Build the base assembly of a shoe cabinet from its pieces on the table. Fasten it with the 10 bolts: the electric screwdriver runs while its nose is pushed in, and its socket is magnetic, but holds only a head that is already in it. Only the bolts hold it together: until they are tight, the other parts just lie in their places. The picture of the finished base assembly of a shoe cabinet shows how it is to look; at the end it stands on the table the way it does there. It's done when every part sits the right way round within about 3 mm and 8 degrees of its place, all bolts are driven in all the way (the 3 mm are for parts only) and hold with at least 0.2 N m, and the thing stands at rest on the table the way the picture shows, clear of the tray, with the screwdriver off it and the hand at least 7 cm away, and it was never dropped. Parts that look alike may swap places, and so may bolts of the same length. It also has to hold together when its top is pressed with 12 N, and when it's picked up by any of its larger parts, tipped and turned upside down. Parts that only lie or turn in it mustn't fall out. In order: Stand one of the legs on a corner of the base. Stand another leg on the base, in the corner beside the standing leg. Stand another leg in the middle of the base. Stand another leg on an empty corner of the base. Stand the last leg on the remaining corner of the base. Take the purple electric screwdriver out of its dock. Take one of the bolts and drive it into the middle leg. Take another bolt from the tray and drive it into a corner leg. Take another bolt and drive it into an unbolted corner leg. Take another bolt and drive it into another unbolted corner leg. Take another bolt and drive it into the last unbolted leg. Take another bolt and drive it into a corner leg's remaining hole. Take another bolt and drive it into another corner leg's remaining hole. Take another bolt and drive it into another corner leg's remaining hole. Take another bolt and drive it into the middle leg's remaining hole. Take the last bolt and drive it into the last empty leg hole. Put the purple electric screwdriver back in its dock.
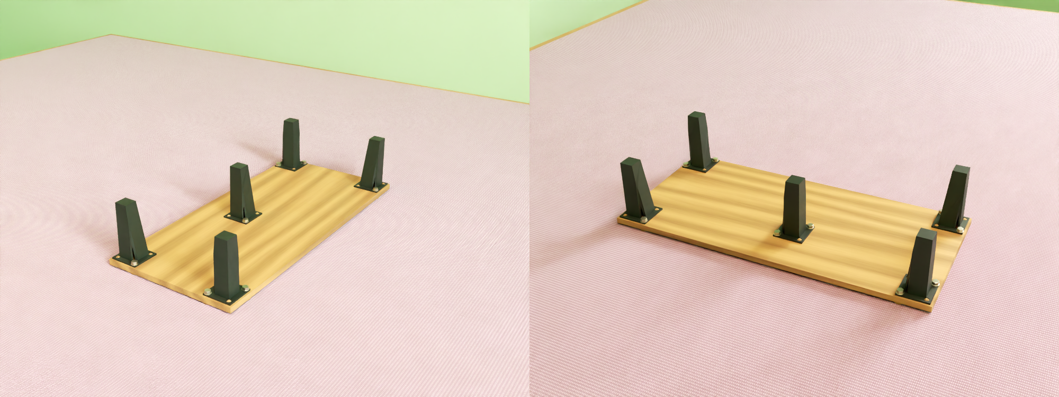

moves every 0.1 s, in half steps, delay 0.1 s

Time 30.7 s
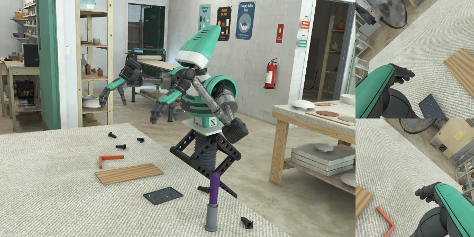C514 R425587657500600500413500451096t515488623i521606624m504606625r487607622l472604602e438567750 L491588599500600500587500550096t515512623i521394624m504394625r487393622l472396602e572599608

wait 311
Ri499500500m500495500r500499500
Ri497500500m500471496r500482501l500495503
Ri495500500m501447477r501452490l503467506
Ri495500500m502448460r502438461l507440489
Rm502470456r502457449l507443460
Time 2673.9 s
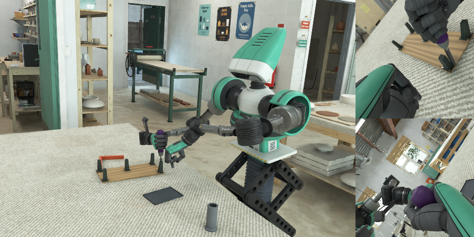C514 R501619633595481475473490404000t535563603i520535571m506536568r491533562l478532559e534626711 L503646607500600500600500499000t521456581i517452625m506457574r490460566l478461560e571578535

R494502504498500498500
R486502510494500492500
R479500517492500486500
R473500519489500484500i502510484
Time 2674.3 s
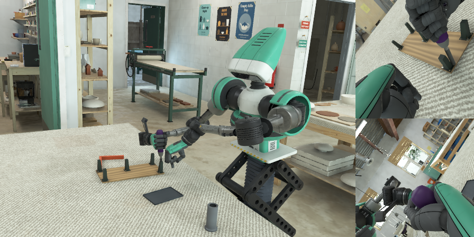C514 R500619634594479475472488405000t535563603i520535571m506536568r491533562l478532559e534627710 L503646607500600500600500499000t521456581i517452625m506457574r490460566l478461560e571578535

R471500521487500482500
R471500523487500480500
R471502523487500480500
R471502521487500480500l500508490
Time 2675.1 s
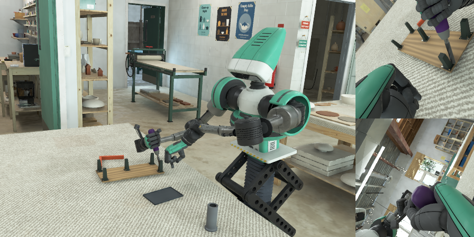C514 R490616641587456480469481407000t535563603i520535571m506536568r491533562l478532559e532629704 L503646607500600500600500499000t521456581i517452625m506457574r490460566l478461560e571578535

R543444471521500531500
R545448468523500531500
R537456475521500527500
R525466481515502522500r499511493
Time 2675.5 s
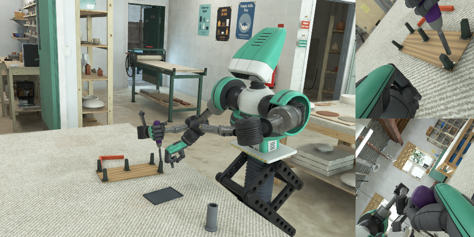C514 R499605635594478475473489404000t535563603i520535571m506536568r491533562l478532559e532623714 L503646607500600500600500499000t521456581i517452625m506457574r490460566l478461560e571578535

R516478489508502514500
hold
R502496500
R500498500500500502500
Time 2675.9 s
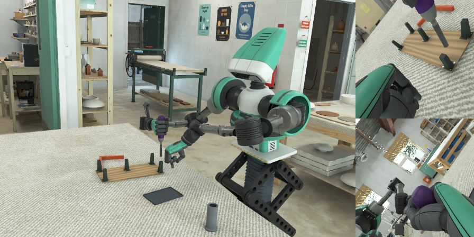C514 R502602633596487474473492404000t535563603i520535571m506536568r491533562l478532559e531621716 L503646607500600500600500499000t521456581i517452625m506457574r490460566l478461560e571578535

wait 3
Rl501509491
hold
hold
Ri501510484
hold
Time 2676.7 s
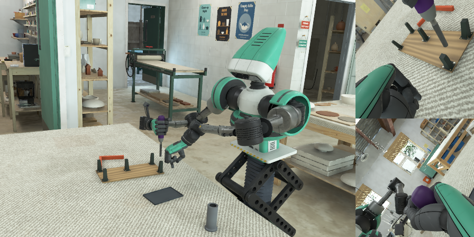C514 R501602633596487474473492404000t535563603i519535571m506536568r491533563l478532560e531621716 L503646607500600500600500499000t521456581i517452625m506457574r490460566l478461560e571578535

Rr498511493
hold
hold
Ri502510484
Rl500508490
hold
hold
Rr499511492
hold
hold
hold
hold
hold
hold
hold
Rm500509488
hold
hold
hold
Rm501509489
hold
hold
hold
Rm502509489
hold
hold
Rr499511493
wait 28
Rm501510490
hold
hold
hold
Rm501509489
hold
Rl501509490
hold
hold
Rr499511492
hold
hold
hold
hold
hold
hold
hold
Rl500508490
hold
hold
hold
hold
hold
hold
hold
hold
Rm501509488
hold
hold
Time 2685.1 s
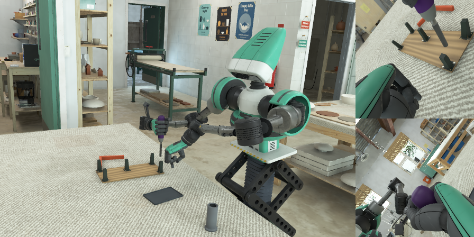C514 R501602633596487474473492404000t535563603i520535571m505536568r491533562l478532559e531621716 L503646607500600500600500499000t521456581i517452625m506457574r490460566l478461560e571578535

Ri502510484
hold
hold
hold
Rm501509489r499511493
hold
hold
hold
hold
hold
hold
hold
hold
hold
hold
hold
Rl501509491
Rr498511493
hold
hold
hold
Rm502509489
hold
Rl500508490
hold
hold
Rr499511493
hold
hold
hold
Rm501509489
Rr499511492
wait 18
Rr499511493
hold
Rm501510490
hold
hold
hold
hold
Rm501509489
hold
hold
hold
hold
Rl500509491
Ri501510483
hold
hold
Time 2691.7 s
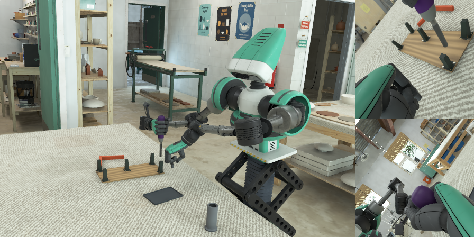C514 R501602633596487474473492404000t535563603i520535571m505536568r491533563l478532559e531621716 L503646607500600500600500499000t521456581i517452625m506457574r490460566l478461560e571578535

hold
hold
hold
hold
hold
hold
hold
hold
Ri502510484l500508490
hold
hold
Rm501509488
hold
hold
hold
hold
Rl501509490
Rr498511492
hold
hold
Rm501509489
hold
hold
hold
hold
Rr499511493l500508490
hold
hold
hold
hold
hold
hold
hold
Rr499511492
hold
hold
hold
hold
hold
hold
Ri502510484
Rl501509490
hold
Rr499512493
Rm502509489
hold
hold
hold
hold
hold
Rl500509491
Rm501509489
hold
hold
Rr499511492
Rl500508490
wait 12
Rr498511493
hold
hold
hold
hold
hold
hold
hold
hold
hold
Rr499511493
hold
hold
hold
hold
hold
Rl501509490
Rm501510490r499511492
hold
hold
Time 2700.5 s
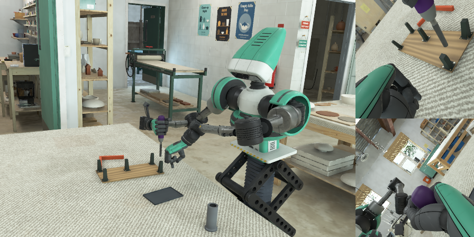C514 R501602633596487474473492404000t535563603i520535571m506536568r491533563l478532559e531621716 L503646607500600500600500499000t521456581i517452625m506457574r490460566l478461560e571578535

hold
hold
hold
hold
hold
hold
Rm500509489
hold
hold
Ri501510484m501509489l500508491
hold
hold
hold
hold
hold
Ri502510484m502509489
hold
Rr499511493
hold
hold
hold
hold
hold
hold
hold
hold
hold
hold
Rl500508490
hold
hold
hold
hold
hold
Rl501509490
hold
hold
Rm501509488
hold
hold
hold
hold
hold
hold
hold
hold
hold
hold
Rm501509489r499511492
hold
hold
hold
hold
Rl500508491
hold
hold
hold
Rr498511493
hold
hold
hold
hold
Ri502510484
hold
hold
Rr499511492
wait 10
Rm502509489
Rl501508490
hold
hold
hold
Rr499512493
hold
hold
hold
Rm501509489
hold
hold
hold
hold
hold
hold
Rl500509491
hold
hold
Rr499511492
hold
hold
hold
hold
hold
hold
hold
hold
Rl500508490
hold
hold
hold
hold
hold
hold
hold
hold
hold
Rm501510490
hold
hold
Rr498511493
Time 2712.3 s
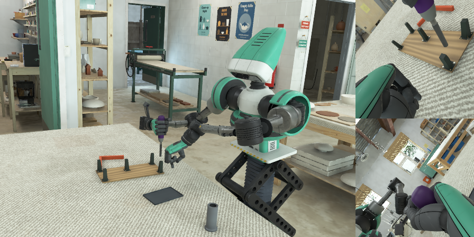C514 R501602633596487474473492404000t535563603i520535571m505536568r490533563l478532559e531621716 L503646607500600500600500499000t521456581i517452625m506457574r490460566l478461560e571578535

hold
hold
Rm501509489
Rl501509490
hold
Ri501510484
Rr499511493
hold
hold
hold
Ri502510484
hold
hold
Rr499511492
hold
hold
hold
hold
Rl500508491
hold
hold
hold
hold
hold
Rm501509488
hold
hold
hold
hold
hold
hold
Rm501509489
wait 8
Rr499512493
hold
hold
hold
hold
hold
Rm502509489
hold
Rl501509490
hold
Rr499511492
R500496494500502502500 L502498494502498500500
R496494486500504502500m501509489 L501494484504492500500
R491488466502508502500 L501488464510484500500
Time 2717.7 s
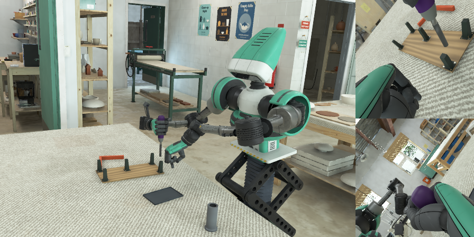C514 R501601632596488473472492404000t535563603i520535571m506536568r491533562l478532559e531621715 L503646606500600500600500500000t521456581i517452625m506457574r490460566l478461560e571578534

R484482440502514502500 L502484440516476501500
R481476421500518502500 L501478420522468503500e558498450
R481476409500520500500 L503470410524462505500
R483476407500522500500e481504461 L503466406526460507500
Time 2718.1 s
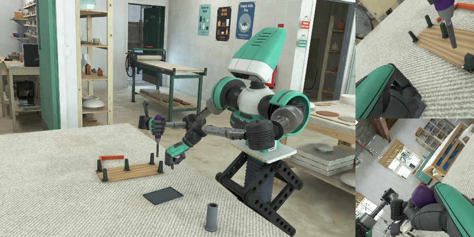C514 R497597616592488463462492408000t535563603i520535571m506536568r491533562l478532559e527623708 L503641591496599515597500523000t521456581i517452625m506457574r490460566l478461560e583578524

R483476409500522502500l500508490 L505470406524460507500
R481476411500522502500 L503470406524460509500
R479480409502524500500 L501472408524460511500e571500468
R479482405502524500500 L501472408522462513500
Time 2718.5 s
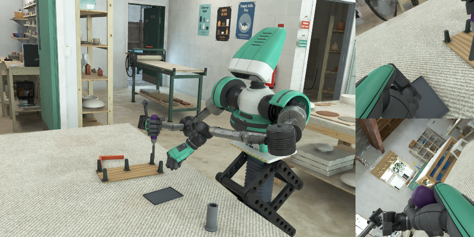C514 R492593597586487450449492415000t535563603i520535571m506536568r491533562l478532559e523624698 L503635572483594530587500550000t521456581i517452625m506457574r490460566l478461560e598579515

R479478405500524502500 L501472408521460515500
R479474405500524502500r498511493 L503472408521460517500
R481472405502522502500 L507476410519460519500
R481472405502522500500 L507474414517462519500e556498490
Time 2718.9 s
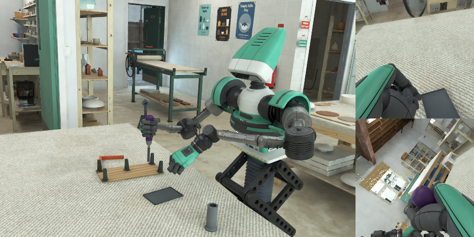C514 R487589577577488438437492423000t535563603i520535571m506536568r490533562l478532559e519623686 L503629553463586536569500572000t521456581i517452625m506457574r490460566l478461560e612580511

R479472403502524500500 L506474426515464518500
R479474401500524500500e480478443 L502478442511470516500
R479474403500524502500 L501484460506480512500
R479478409502524502500 L499490478504488506500
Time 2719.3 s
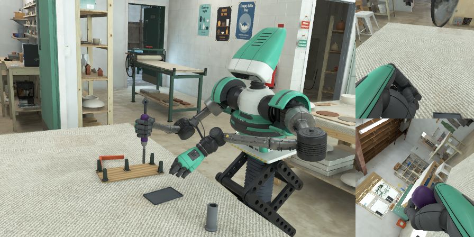C514 R483584558569487428427491432000t535563603i520535571m506536568r490533562l478532559e516620676 L503625541447578533554500584000t521456581i517452625m506457574r490460566l478461560e618580511

R481478415502522500500l500509491
R486482430502518500500r499511493
R492486452502514500500
R497492474
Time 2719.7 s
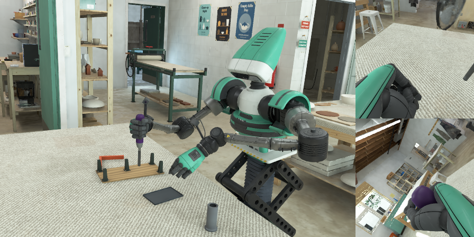C514 R479581542559488420419492442000t535563603i520535571m506536568r490533563l478532559e514615664 L502624539445577533551500586000t521456581i517452625m506457574r490460566l478461560e620580510

hold
hold
R498498500502502502500
R500498500
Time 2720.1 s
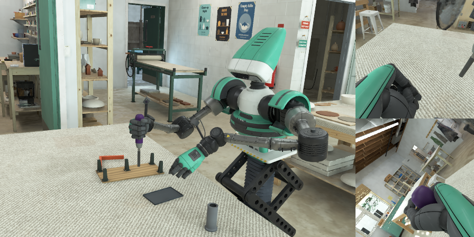C514 R479580540557488419418492444000t535563603i520535571m506536568r491533563l478532559e514614662 L502624539445577533551500586000t521456581i517452625m506457574r490460566l478461560e619580510

Ri502510484
hold
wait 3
B500501500
B497504500
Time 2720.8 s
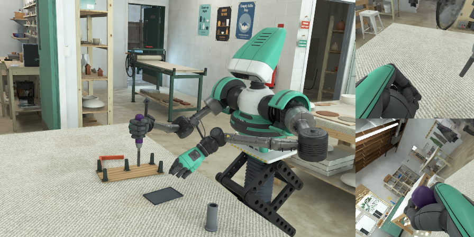C514 R479580540557488418418492444000t535563603i520535571m506536568r491533563l478532559e513614662 L502624539445577533551500586000t521456581i517452625m506457574r490460566l478461560e619580510

B494510500
B490516500
Rr500511492 L508498498500500502500 B486522500
L506498496 B481528500
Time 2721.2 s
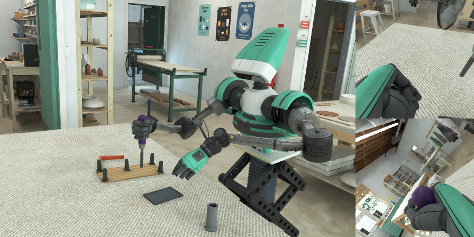C514 R483580537557488418418492444000t535563603i520535571m506536568r491533563l478532559e517614660 L507624537445577532551500586000t521456581i517452625m506457574r490460566l478461560e623580508

B479534499
R504496500 B476538499
B474541500
Rr499511492 L502500500 B472543500
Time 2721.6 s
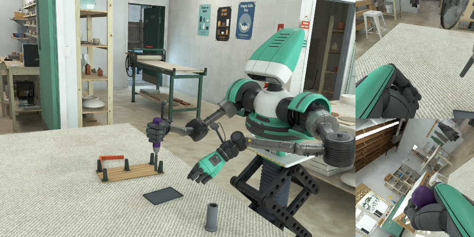C514 R501580528557488418418492444000t535563603i520535571m506536568r491533562l478532559e536614650 L525624527445577533551500586000t521456581i517452625m506457574r490460566l478461560e642580499

Rl500508490 B471545499
B471547499
Rr498511493 B471547500
Rm501510490 B471545500
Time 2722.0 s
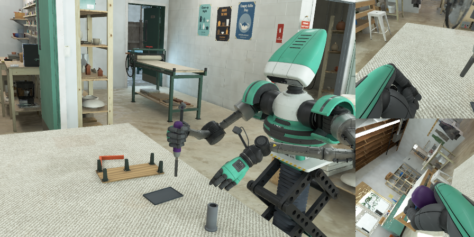C514 R518580519556488418417492444000t535563603i520535571m506536568r491533562l478532559e551614642 L542624518445577533551500586000t521456581i517452625m506457574r490460566l478461560e657580491

B472543500
B475540499
B477537499
B479532500
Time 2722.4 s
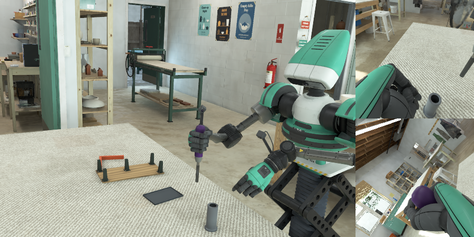C514 R537580509556488418417492444000t535563603i520535571m505536568r491533562l478532559e570614632 L561624509445577533551500586000t521456581i517452625m506457574r490460566l478461560e675580481

Rl501509490 B483527500
B487521500
B490515500
B494508500
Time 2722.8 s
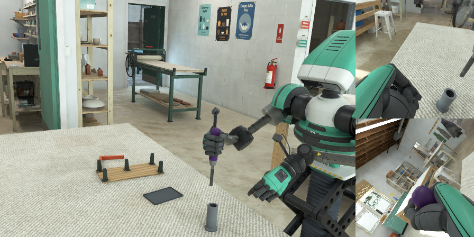C514 R548580503556488418417492444000t535563603i520535571m505536568r491533562l478532559e583614625 L572624502445577533551500586000t521456581i517452625m506457574r490460566l478461560e689580473

Rm501509489
hold
hold
Rl500509491
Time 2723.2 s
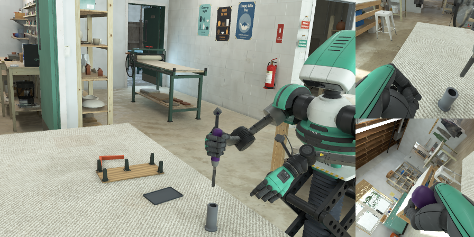C514 R549580503556488418417492444000t535563603i520535571m505536568r491533562l478532559e584614625 L573624502445577533551500586000t521456581i517452625m506457574r490460566l478461560e690580473

hold
hold
hold
Rr499511492
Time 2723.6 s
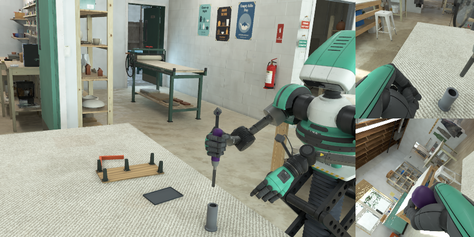C514 R549580503556488418417492444000t535563603i520535571m505536568r491533563l478532559e584614625 L573624502445577533551500586000t521456581i517452625m506457574r490460566l478461560e690580473

hold
hold
hold
Rl500508490
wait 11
R502502502 L502502502
R502510502m501509488 L502510504
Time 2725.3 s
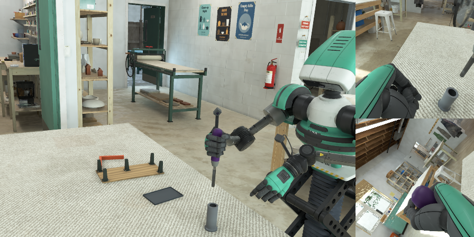C514 R549580503556488418417492444000t535563603i520535571m505536568r491533562l478532559e584614625 L573624502445577533551500586000t521456581i517452625m506457574r490460566l478461560e690580473

R500522504 L502524506
R500534504 L502536508
R502538504 L502540508
R502532504500498502500m501509489 L500530506
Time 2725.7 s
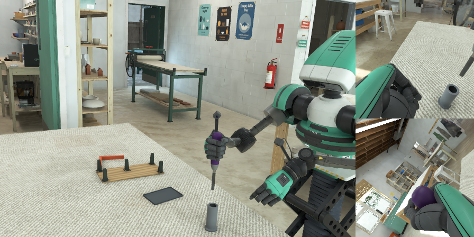C514 R549585504556488418417492444000t535563603i520535571m505536568r491533562l478532559e586616625 L573628503445577533551500586000t521456581i517452625m506457574r490460566l478461560e689582473

R502518504r499511493 L500518502
hold
hold
R500498500
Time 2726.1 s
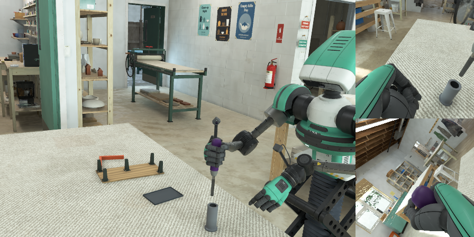C514 R549590504557488419418491444000t535563603i520535571m505536568r491533562l478532559e588619624 L573633504445577533551500586000t521456581i517452625m506457574r490460566l478461560e689584474

Rl501509491
hold
hold
hold
hold
hold
Ri501510484 L500500502
hold
Rl500508491
hold
hold
Ri502510484
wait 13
Rm501510490
hold
hold
hold
hold
hold
hold
hold
hold
Rm502509489
hold
hold
Rm501509489
hold
hold
hold
hold
hold
hold
hold
hold
Ri502510484m501509488
hold
hold
hold
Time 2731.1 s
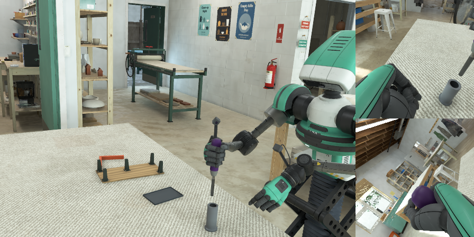C514 R549590504557488419418492444000t535563603i520535571m505536568r490533562l478532559e588619624 L573633504445577533551500586000t521456581i517452625m506457574r490460566l478461560e689584474

hold
hold
hold
hold
hold
hold
Rr498511492
Rm501509489l500508490
hold
hold
hold
hold
hold
Rr499511493
hold
hold
hold
hold
hold
hold
Rr499511492
hold
Rl501509491
hold
hold
hold
Rr499511493
hold
hold
hold
hold
hold
hold
Rl500508491
hold
hold
hold
hold
hold
hold
hold
hold
hold
hold
hold
hold
hold
hold
hold
Rm502509489
hold
hold
hold
hold
hold
hold
hold
Rm501509489
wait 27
R504506500
R508516500m500509490
R512528500502500500500
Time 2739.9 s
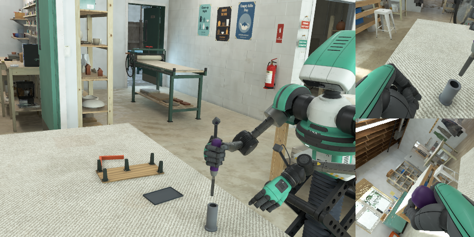C514 R549590504557488419418491444000t535563603i520535571m506536568r491533562l478532559e589619624 L573633504445577533551500586000t521456581i517452625m506457574r490460566l478461560e689584474

R512536500
R510546500
R506552500
R504554498m501509489r499511492
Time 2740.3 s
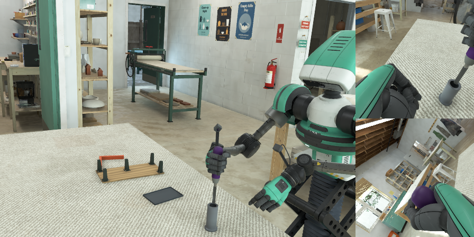C514 R551598504557488419418492444000t535563603i520535571m505536568r491533562l478532559e592623624 L573633504445577533551500586000t521456581i517452625m506457574r490460566l478461560e689584474

R504554498
R502554498
R500550500
R498544502m502509489
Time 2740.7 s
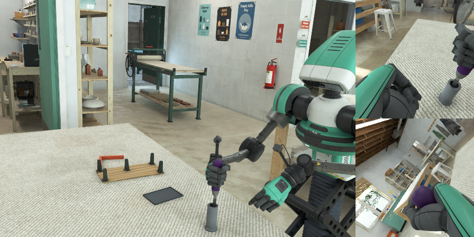C514 R552610503557488419418492444000t535563603i520535571m505536568r491533562l478532559e597626621 L573633504445577533551500586000t521456581i517452625m506457574r490460566l478461560e689584474

R500536502
R500526500
R502518500502500502500l500508490
R500508502
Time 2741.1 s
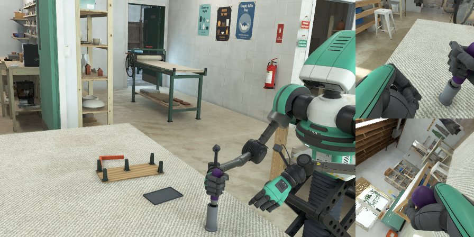C514 R551618503557488419418492444000t535563603i520535571m506536568r491533562l478532559e600627619 L573633504445577533551500586000t521456581i517452625m506457574r490460566l478461560e689584474

Ri501510485
hold
hold
hold
hold
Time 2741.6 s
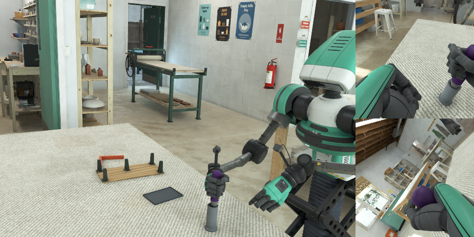C514 R552619503557489419418492443000t535563603i519535571m506536568r491533562l478532559e600627619 L573633504445577533551500586000t521456581i517452625m506457574r490460566l478461560e689584474

Rr499511493
L500498500
R498500502m501509489l501509491
R498496500
R498492500l501508491
R504492500i502510484
R508496500l499510490e498500506
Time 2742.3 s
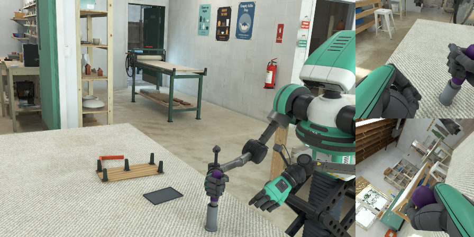C514 R551618504557489418418492444000t535563603i519536571m505536568r491533563l478532559e600627619 L573633504445577533551500586000t521456581i517452625m506457574r490460566l478461560e689584474

R508504500
R504504500
hold
hold
